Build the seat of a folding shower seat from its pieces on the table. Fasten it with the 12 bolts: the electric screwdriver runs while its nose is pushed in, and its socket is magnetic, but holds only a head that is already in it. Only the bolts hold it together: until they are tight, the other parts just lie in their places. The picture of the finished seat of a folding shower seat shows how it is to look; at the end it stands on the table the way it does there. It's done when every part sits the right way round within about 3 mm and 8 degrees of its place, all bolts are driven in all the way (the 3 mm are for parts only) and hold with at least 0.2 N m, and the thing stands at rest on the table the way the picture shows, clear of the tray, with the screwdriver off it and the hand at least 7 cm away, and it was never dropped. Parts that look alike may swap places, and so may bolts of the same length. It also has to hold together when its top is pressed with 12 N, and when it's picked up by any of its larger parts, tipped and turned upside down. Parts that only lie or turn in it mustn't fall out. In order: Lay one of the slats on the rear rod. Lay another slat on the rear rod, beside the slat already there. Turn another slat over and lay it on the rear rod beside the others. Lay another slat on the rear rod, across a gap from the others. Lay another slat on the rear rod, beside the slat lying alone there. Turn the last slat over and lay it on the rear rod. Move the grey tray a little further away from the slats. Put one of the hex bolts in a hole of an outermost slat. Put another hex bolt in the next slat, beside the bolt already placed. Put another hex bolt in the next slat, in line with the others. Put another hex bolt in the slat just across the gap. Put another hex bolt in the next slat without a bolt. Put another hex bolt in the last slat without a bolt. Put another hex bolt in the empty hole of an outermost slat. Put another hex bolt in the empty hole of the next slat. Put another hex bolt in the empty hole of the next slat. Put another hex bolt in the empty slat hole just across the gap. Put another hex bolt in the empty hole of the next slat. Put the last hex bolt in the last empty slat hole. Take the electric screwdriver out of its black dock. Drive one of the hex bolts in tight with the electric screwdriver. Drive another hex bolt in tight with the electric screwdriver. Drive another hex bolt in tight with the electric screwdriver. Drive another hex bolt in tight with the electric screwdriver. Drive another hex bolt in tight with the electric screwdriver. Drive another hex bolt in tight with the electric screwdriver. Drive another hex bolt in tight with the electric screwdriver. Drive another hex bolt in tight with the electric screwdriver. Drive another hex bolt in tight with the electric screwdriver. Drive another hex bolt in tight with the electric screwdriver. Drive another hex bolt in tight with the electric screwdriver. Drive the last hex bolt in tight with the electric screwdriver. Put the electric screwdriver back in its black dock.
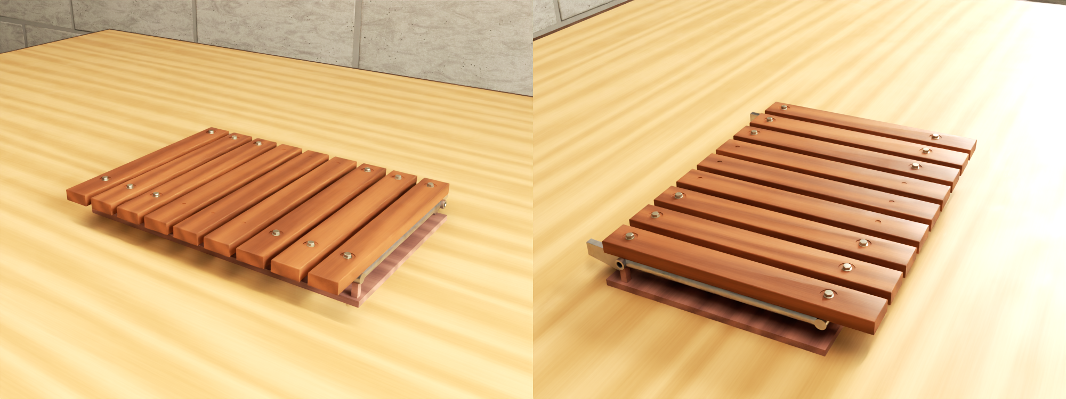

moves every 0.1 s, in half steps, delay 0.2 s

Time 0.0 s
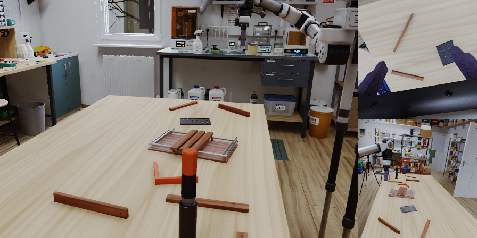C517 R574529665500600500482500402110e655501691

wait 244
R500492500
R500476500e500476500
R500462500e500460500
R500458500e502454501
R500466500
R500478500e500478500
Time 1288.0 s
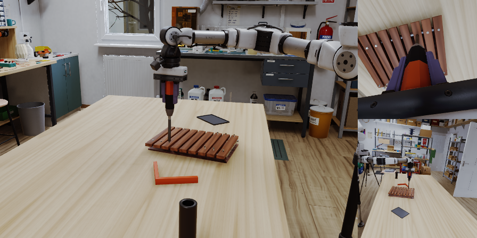C517 R489572541499600500407499538030e577517566

hold
hold
hold
hold
hold
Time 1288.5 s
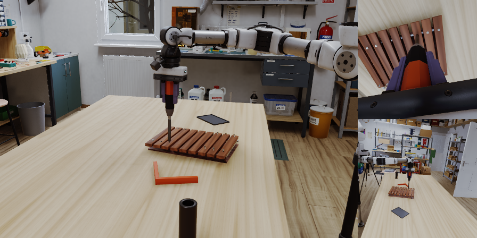C517 R489572541499600500407499538030e577517566

R501502498
hold
R501504498
R501506498
hold
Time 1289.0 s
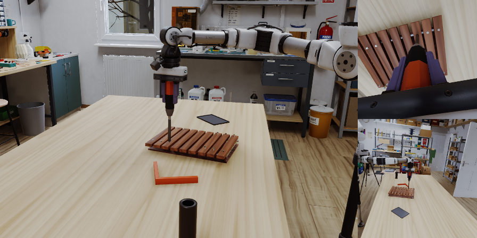C517 R489572541499600500407499538030e577517566

R501506498
hold
R503506500
hold
R500506500
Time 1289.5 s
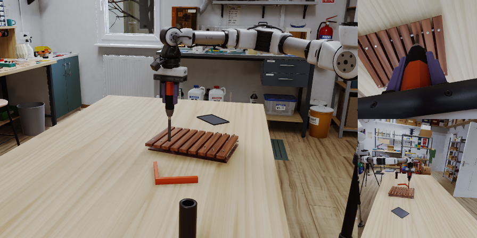C517 R489572541499600500407499538030e577517566

hold
hold
hold
R501506498
hold
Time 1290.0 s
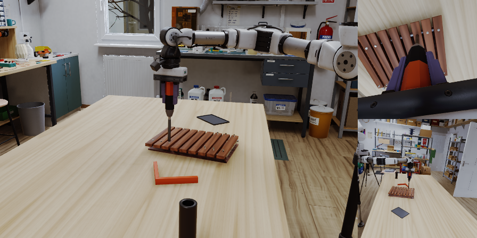C517 R489572541499600500407499538030e577517566

hold
hold
R503508500
hold
hold
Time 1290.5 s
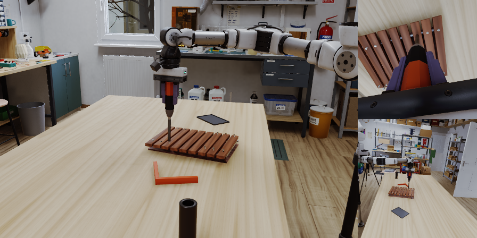C517 R489572541499600500407499538030e577517566

hold
R501506498
R501508498
hold
R498498499498500499500
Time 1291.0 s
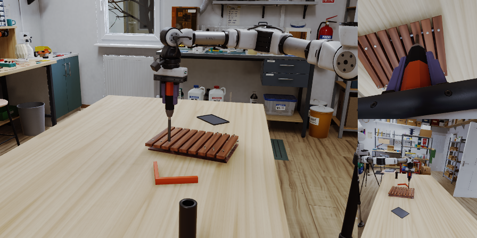C517 R489573541499600500407499538030e577517566

R500500500
hold
hold
hold
hold
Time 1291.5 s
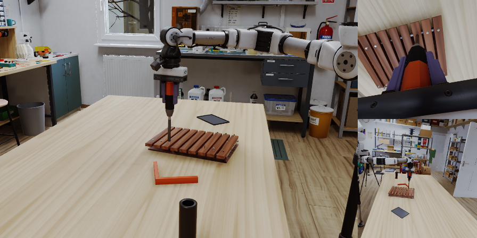C517 R489572541499600500407499538030e577517566

hold
hold
hold
hold
hold
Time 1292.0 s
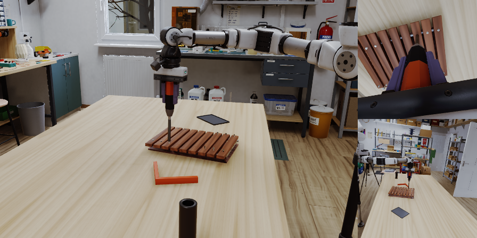C517 R489572541499600500407499538030e577517566

hold
hold
R501504498500500497500
R501502498498500496500
R502500501
R502500501
